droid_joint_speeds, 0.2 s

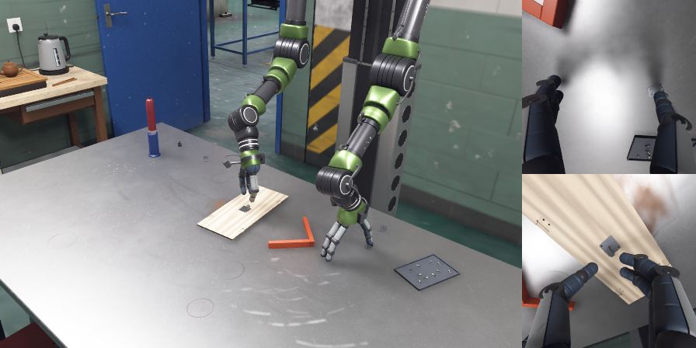R joints -12 1 71 38 -51 111, 466 -89 69, 0 -1 -100, -48 -88 1, 30, tips 0 -24 146, 12 23 146, -12 23 146. L joints 3 20 37 -15 -94 -19, 442 267 26, 0 0 -100, -94 34 0, 126, tips 0 75 145, 12 -74 147, -12 -74 147. Torso joints 828. Base. Camera 1453 824 836, -67 -59 -46, -67 75 2

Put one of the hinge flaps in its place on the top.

[0.00, 0.00, 0.00, 0.00, 0.00, 0.00, 0.76, 0.000, 0.000, 0.000, 0.000, 0.000, 0.000, 0.000, 0.000, 0.000, 0.00, -0.16, 0.23, 0.00, -0.07, -0.02, 0.00, 0.000, 0.000, 0.000, 0.000, 0.000, 0.000, 0.000, 0.000, 0.000, 0.000, 0.000, 0.000, 0.00]
